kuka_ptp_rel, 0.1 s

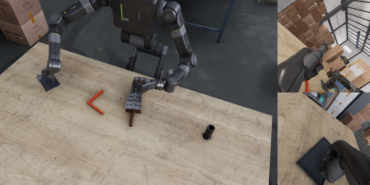R joints 70 42 -86 72 -128 101 -43, 506 -397 13, -1 0 -100, -24 -97 0, 0, tips 17 39 106, 19 52 108, 7 44 65, -10 42 57, -22 41 52. L joints 6 31 -2 103 124 -47 10, 445 161 236, -8 -98 17, -99 6 -10, 0, tips 68 -94 79, 22 -33 69, 5 -29 60, -12 -28 58, -29 -50 72. Torso joints 282. Base. Camera 1167 517 1083, -58 -25 -77, -40 91 1

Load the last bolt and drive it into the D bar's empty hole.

R: PTP_REL {A1 -0.27, A2 -0.38, A3 -0.13, A4 -0.83, A5 -0.13, A6 -0.57, A7 -0.14}
